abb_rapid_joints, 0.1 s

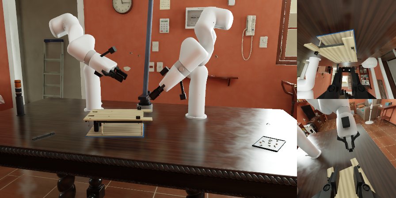R joints 94 -29 -64 140 53 33 -94, 422 -15 270, 0 87 -49, 98 -9 -18, 32. L joints 62 -16 -55 141 43 50 69, 443 158 198, 0 -71 -71, 100 0 0, 19. Camera 1505 369 386, -96 -22 -19, -22 97 1
T_ROB_R: MoveAbsJ [93.8,-29.4,-63.6,140.5,53.5,33.4,-93.7], vmax, fine, tool0;
T_ROB_R: g_MoveTo 32.3;
T_ROB_L: MoveAbsJ [62.4,-15.8,-55.1,141.1,43.1,50.1,68.7], vmax, fine, tool0;
T_ROB_L: g_MoveTo 19.1;

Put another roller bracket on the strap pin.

T_ROB_R: MoveAbsJ [106.6,-38.6,-74.9,144.7,62.8,24.5,-116.6], vmax, fine, tool0;
T_ROB_L: MoveAbsJ [62.8,-21.6,-48.5,144.9,44.2,45.2,74.0], vmax, fine, tool0;
T_ROB_L: g_MoveTo 10.3;
